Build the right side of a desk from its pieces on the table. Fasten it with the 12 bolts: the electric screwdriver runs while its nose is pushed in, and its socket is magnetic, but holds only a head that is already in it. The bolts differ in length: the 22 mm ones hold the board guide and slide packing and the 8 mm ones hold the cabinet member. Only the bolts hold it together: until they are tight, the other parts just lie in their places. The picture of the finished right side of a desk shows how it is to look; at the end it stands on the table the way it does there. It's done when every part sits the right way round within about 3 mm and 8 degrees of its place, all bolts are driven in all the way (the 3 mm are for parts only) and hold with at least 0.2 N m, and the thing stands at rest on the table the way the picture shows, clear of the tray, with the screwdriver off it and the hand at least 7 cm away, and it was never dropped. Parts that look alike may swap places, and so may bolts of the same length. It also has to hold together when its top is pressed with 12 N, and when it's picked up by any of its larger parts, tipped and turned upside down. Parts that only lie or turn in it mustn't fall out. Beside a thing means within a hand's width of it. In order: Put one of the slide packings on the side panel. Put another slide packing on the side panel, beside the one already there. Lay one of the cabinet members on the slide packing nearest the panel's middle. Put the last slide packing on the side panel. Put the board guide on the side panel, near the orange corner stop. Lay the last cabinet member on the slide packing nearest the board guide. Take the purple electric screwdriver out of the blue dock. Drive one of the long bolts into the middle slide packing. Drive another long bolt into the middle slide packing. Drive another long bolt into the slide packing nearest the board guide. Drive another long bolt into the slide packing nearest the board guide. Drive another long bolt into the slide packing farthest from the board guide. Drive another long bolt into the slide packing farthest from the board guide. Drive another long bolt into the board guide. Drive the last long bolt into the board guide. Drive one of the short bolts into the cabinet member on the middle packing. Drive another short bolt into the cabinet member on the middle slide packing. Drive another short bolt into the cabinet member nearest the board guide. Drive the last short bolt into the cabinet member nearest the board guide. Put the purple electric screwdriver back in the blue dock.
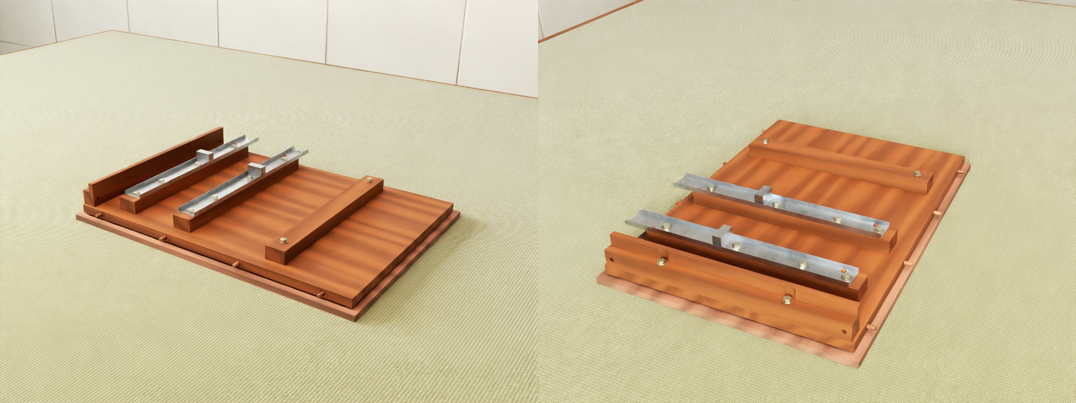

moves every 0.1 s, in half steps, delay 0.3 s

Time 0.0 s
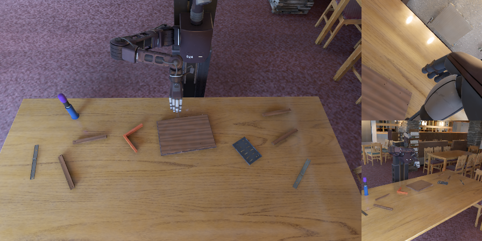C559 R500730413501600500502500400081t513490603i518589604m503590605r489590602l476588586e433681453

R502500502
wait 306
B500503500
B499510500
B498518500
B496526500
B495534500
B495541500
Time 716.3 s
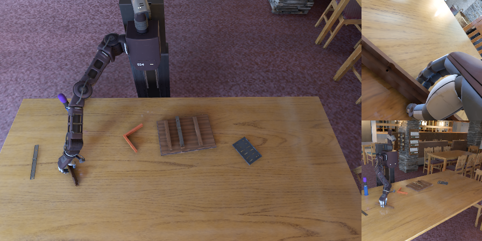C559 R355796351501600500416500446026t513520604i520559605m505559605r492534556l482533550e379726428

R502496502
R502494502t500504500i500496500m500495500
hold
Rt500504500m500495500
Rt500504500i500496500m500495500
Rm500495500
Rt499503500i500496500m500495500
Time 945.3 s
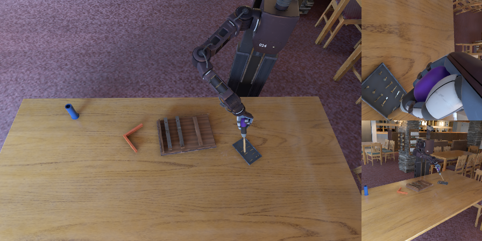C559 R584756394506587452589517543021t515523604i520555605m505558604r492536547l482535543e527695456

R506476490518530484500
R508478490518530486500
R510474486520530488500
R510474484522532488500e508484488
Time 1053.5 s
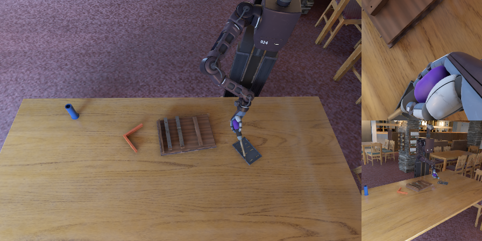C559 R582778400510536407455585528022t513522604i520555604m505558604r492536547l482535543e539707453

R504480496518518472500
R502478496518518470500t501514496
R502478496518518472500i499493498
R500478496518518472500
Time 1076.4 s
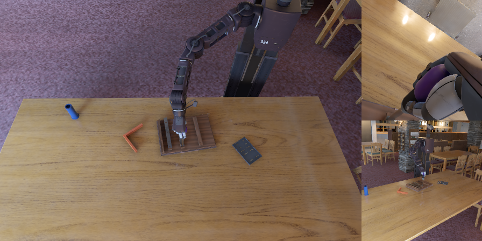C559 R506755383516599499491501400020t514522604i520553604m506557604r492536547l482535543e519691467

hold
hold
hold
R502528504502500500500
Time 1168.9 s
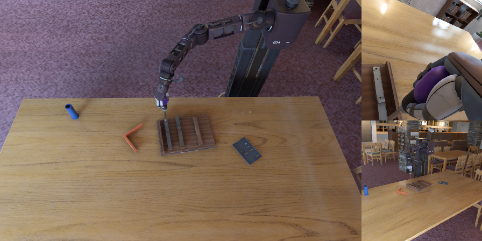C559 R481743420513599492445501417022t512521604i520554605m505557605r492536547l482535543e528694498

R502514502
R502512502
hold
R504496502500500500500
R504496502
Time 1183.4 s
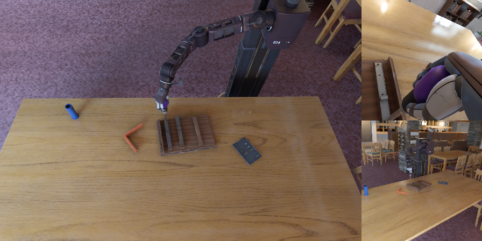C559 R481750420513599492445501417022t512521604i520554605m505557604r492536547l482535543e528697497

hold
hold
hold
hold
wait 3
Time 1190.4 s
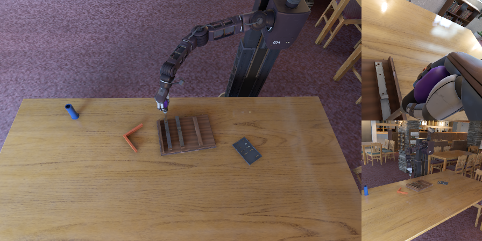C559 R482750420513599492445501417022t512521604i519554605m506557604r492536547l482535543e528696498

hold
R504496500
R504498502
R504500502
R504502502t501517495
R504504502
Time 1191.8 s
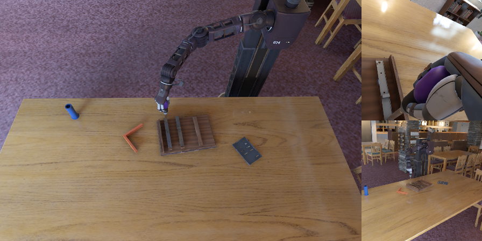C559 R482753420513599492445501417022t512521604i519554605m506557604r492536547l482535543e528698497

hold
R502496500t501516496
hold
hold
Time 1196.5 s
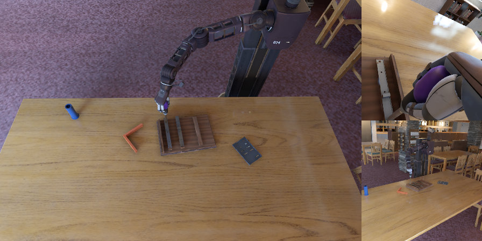C559 R482753420513599492445501417022t513521604i520554604m505557604r492536547l482535543e528698497

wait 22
Rt500517495
hold
hold
hold
hold
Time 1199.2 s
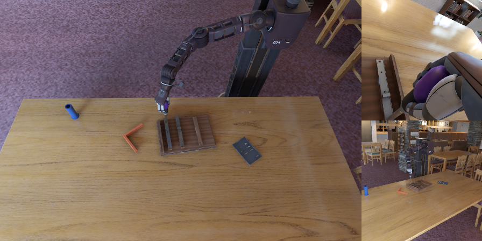C559 R482753420513599492445501417022t513521604i520554604m505557604r492536547l482535543e528698497

hold
Rt501517495
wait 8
Rt501518494i498494498
R504500502t502527490i498489496m500486494
R504506502
R504510502500502500500t503528489i498488496m499484493
R502514500m499484494
R502516500
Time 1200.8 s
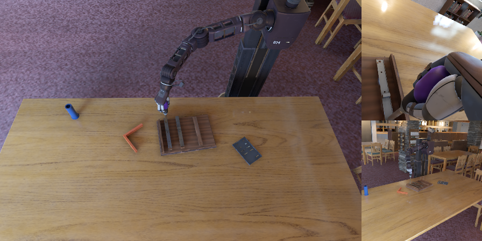C559 R482753420513599492445501417021t513522604i520554604m506557604r492536547l482535543e528698497

R504520500t502528489
R504522502t501528489m499485494
R504524502
R502526500
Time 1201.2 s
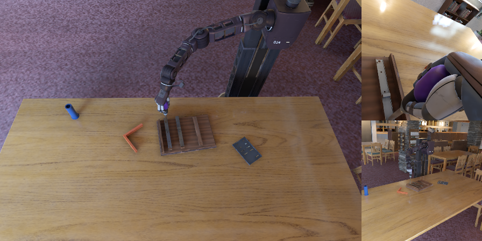C559 R482755420513599491444500417021t514522604i519554604m505556604r492536547l482535543e529699496

R502528500t500528489
R502528498504500498500t501529488m500487495
Rm500487496
hold
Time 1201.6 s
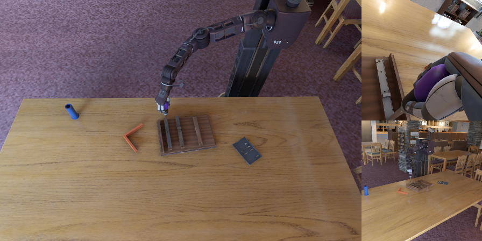C559 R482755420513599490444499417020t515522604i519554604m504556604r492536547l482535543e529700496

R504528498504500500500
Ri499487496
R504528500
R504528502502500500500
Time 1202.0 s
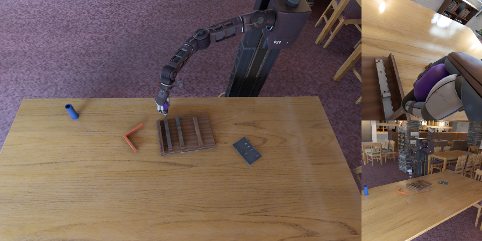C559 R482755420513599490443500418020t515522604i519554604m504556604r492536547l482535543e529701495

Ri498488496
hold
R502528498504500498500
hold
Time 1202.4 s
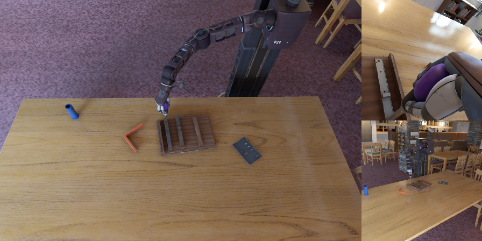C559 R482755420513599490443499418020t515522604i520553604m504556604r492536547l482535543e529700496

R506528498504500500500
hold
R504528500504500500500
hold
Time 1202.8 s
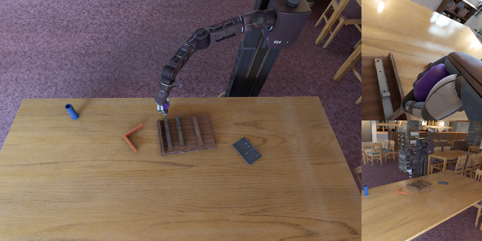C559 R481755420514599490442500418020t515522604i520554604m504556604r492536547l482535543e529700496

hold
hold
R504528498504500500500
hold
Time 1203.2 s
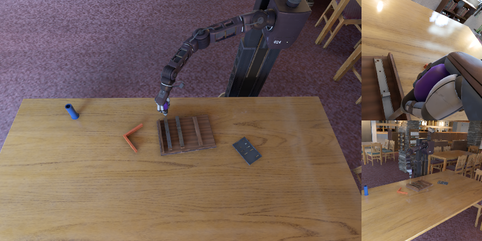C559 R482755420513599490442500419020t515522604i520554604m504556604r492536547l482535543e529700496

hold
R506528500502500500500
hold
hold
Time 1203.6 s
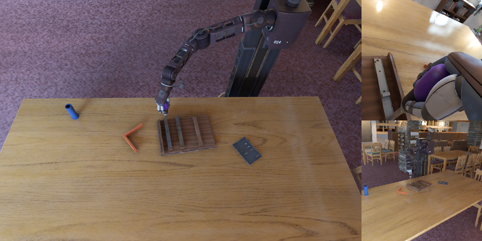C559 R482756420513599490441500419020t515522604i520554604m504556604r492536547l482535543e529700496

R502528498504500498500
hold
hold
R506528498504500500500
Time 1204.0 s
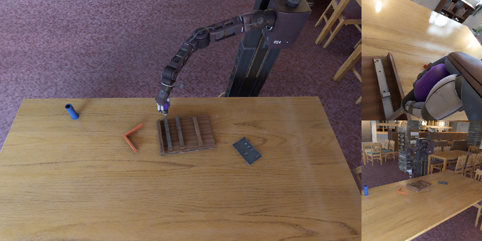C559 R482756420513599489441499419020t515522604i520554604m504556604r492536547l482535543e529700496

hold
hold
hold
R504528500
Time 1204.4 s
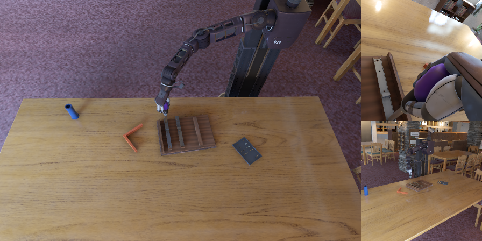C559 R482756420513599490440500420020t515522604i520554604m504556604r492536547l482535543e529700496

hold
R504528498504502500500
hold
hold
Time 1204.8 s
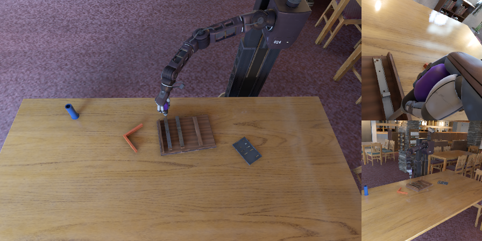C559 R482756420513599490440500420020t515522604i520554604m504556604r492536547l482535543e529700496

hold
hold
R502528500502500498500
hold
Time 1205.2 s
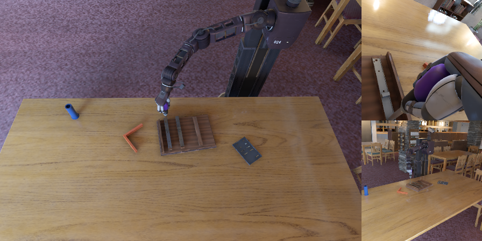C559 R482756420512599490439500421020t515522604i520553604m504556604r492536547l482535543e529700496

hold
hold
R506528498504500500500
hold
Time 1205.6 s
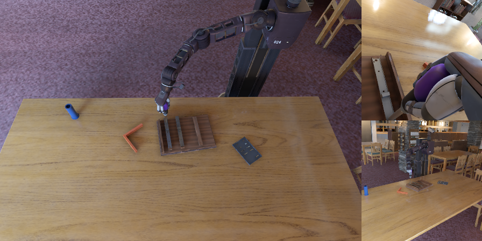C559 R481756420513599489439500421020t515522604i520553604m504556604r492536547l482535543e529701496

hold
hold
hold
hold
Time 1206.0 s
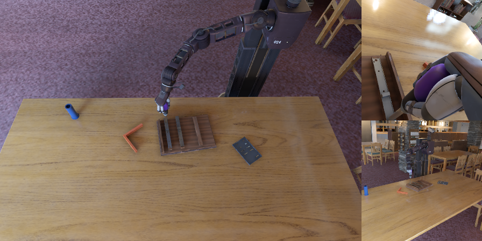C559 R482756420513599490439500421020t515522604i520553604m504556604r492536547l482535543e529700496

hold
R504526500502502500500
hold
hold
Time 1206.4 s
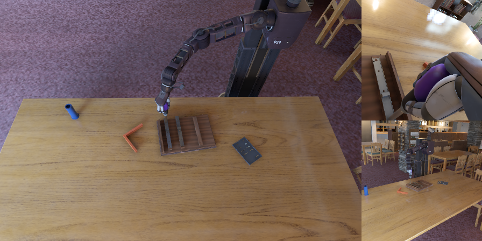C559 R482757420513599490439500421020t515522604i520553604m504556604r492536547l482535543e529701496

R504524500
R498502496500500500500t507530489
hold
hold
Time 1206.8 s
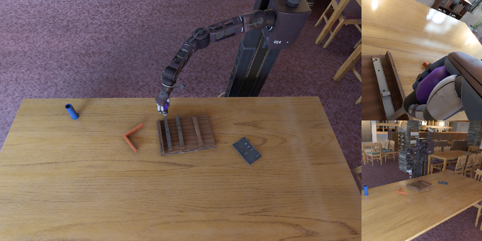C559 R482757420513599490438500421020t509521604i520551604m505556605r491537547l482535542e529700497

hold
hold
R502506500
hold
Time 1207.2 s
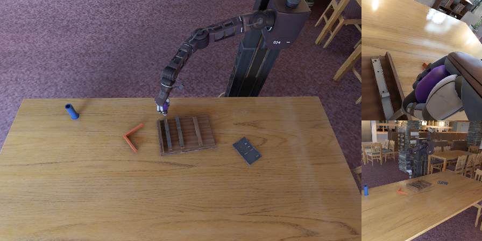C559 R481756420513599489438500421020t512521604i520552604m504556605r492536547l482535542e529700497

hold
Rt503528490i498490497m500488495
R502502500t502526491i499492497m500489495
Rt501518495i499494498m500492497
R502502500t500505499i500498499m500498499
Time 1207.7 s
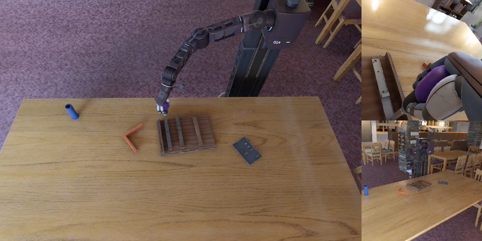C559 R481756420513599489438500421020t512521604i520552604m504556605r492536547l482535542e529700497

Rt500499500i500501500m500501500
Rt500497500i500503500m500503500
Ri500503500m500503500
Rm500502500
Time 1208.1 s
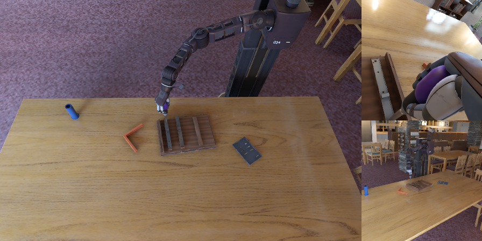C559 R481756420513599489438500421023t512519604i520552604m504557605r492536547l482535542e529699497

Rt500497499i500505500m500503500r500499501l500500501
Rt501498500i500506501r500499504l500499503
Rm501502500r500499504l500498505
Ri500503501r500499508l500499503
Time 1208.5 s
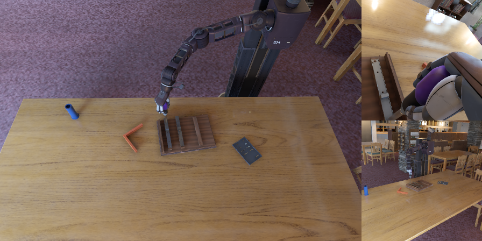C559 R481756420513599489438500421029t512516604i520556604m504560605r492536547l482535543e528699497

Ri500502500r500499508
R504504500r500500508l500500501
R504504500502500502500t500501501
Rr499501503l500500501
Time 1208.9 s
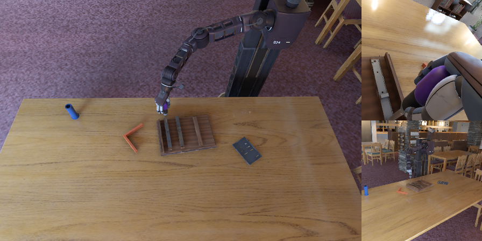C559 R481756420513599489438499421034t513515604i520562605m505562605r492533554l482534547e528699497

R502504502502500502500r499500502l501499503
Rt500501500r500500502l501500501
Rt500504499r500500498l501500502
Rt500509499i499497500m500498500r500500496l501500500
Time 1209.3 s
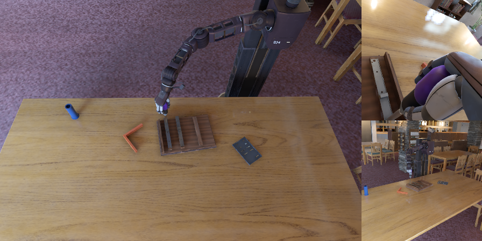C559 R481756420512599490438499421034t513515605i520562605m505562605r491534559l482533548e528699497

Rt501512497i499495499m500495499r500500496l500500498
Rt501517496i499493499m500493498l500500498
Rt501518495i499494499m500494498r500500497l500500498
Rt501519495i500494499m500495499l500500498
Rm500495499r500500497
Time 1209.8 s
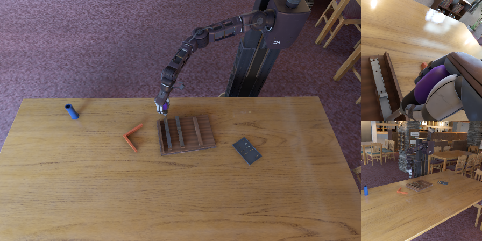C559 R481756420512599490438500422025t513520604i519557604m505558604r491534556l482533548e528699497

Rl501500498
Rr500500498
Rr500500498l500501498
Ri499498499r500500498
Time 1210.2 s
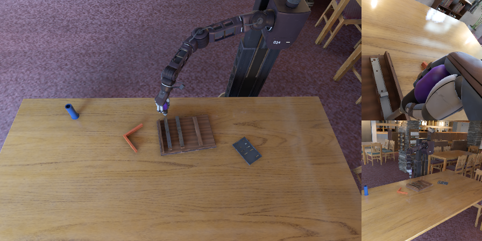C559 R481756420512599491438500422023t513520604i520554604m505557604r491534553l482533546e529699497

Rr500500498
Rr500500498l500501499
Rr500500498
Rr500501498l500501499
Rr500501498
hold
Rr500501498
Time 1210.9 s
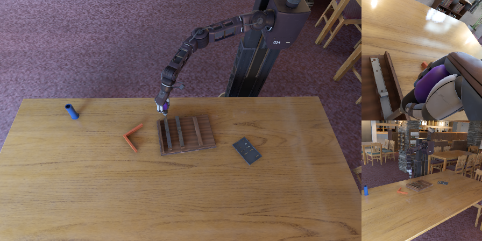C559 R481756420512599491438500422023t513520604i519555604m505557604r492534549l482535543e529699497

R504504500500498502500
R504502500500494502500r500501499
R504502500500488502500
R502500498500480500500
R500496498500478500500
R500494498500478500500
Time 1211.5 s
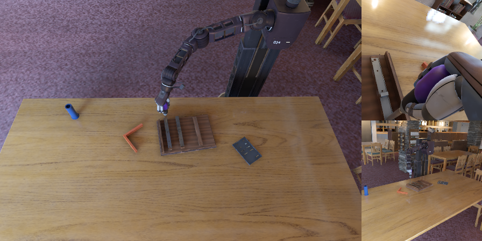C559 R481756420512599491440500420023t513520604i519555604m505557604r492536547l482535543e529699497

R502490500
R504488502498502502500
R504484502498514502500t499518495
R506482502498516502500m500494498
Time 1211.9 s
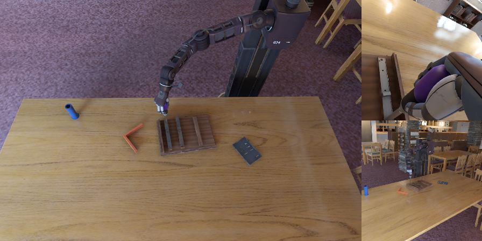C559 R481755420514599494452501412023t515521605i519555604m505557604r492536547l482535543e530701494

R506484504498512502500
Rt500516495
R502494500500502500500
hold
